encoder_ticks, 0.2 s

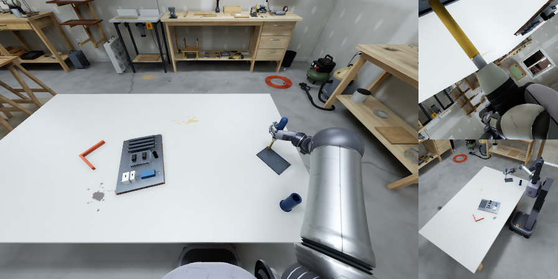R joints 105 23 -24 67 -67 81 -53, 642 -333 905, 100 2 -8, -3 99 -16, 0, tips 14 56 98, 17 60 104, 4 31 101, -10 44 100. Torso joints 737. Base. Head 0 50. Camera 129 -3 1406, 65 0 -76, 0 -100 0
3248,2307,1776,2809,1289,2967,1447,0,14,56,98,17,60,104,4,31,101,-10,44,100,737,0,0,2048,2047,2612

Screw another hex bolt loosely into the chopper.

3299,2291,1787,2911,1368,2902,1386,0,15,66,92,17,52,103,4,29,100,-10,44,101,737,0,0,2048,2048,2612
